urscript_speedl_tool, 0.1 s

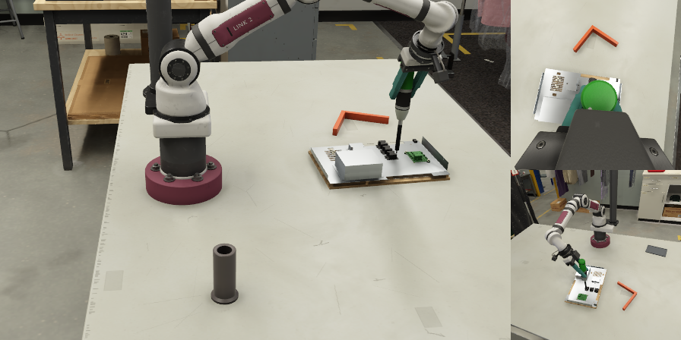R 351 560 1460, -12 86 49, 97 0 24, 33. Camera 1496, 1 47 89, 100 -2 0

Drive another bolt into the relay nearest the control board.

speedl(in_tool([-0.013, -0.005, 0.017, 0.00, 0.00, 0.00]), a=5)
rq_move(179)
